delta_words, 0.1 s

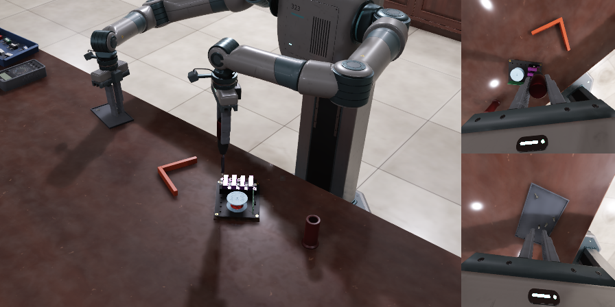R -369 1186 1841, 10 99 -9, 64 0 77, 18. L 2 1018 1463, 0 100 0, -23 0 97, 37. Base. Camera 1217, 1 60 80, 100 -2 0

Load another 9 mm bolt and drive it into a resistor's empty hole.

R down 4 tipaway 0 L up 1 close 10 B500500500
